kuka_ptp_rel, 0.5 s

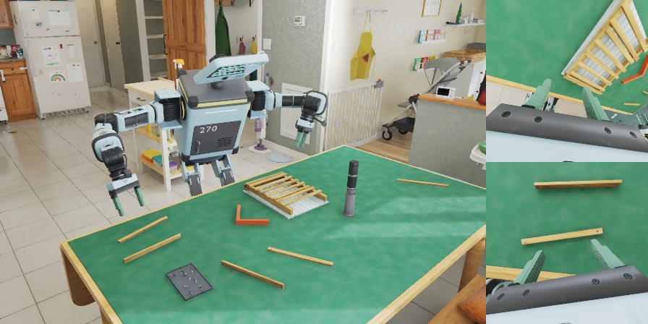R joints 116 72 -93 75 -78 61 147, 582 -533 93, 36 19 -92, 53 -85 3, 89. L joints 111 74 -71 118 -76 84 79, 441 303 184, 6 -33 -94, 55 -77 31, 60. Torso joints 362. Base. Camera 1941 -667 804, -85 38 -37, 41 91 0

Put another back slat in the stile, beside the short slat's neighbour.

R: PTP_REL {A1 0.37, A2 -9.10, A3 -1.04, A4 -7.66, A5 -4.71, A6 10.27, A7 -37.68}
R: GRIP(58.9)
L: PTP_REL {A1 -0.49, A2 0.04, A3 -0.34, A4 0.03, A5 -0.31, A6 -0.47, A7 -0.15}
SET_torso({t1 3.6})
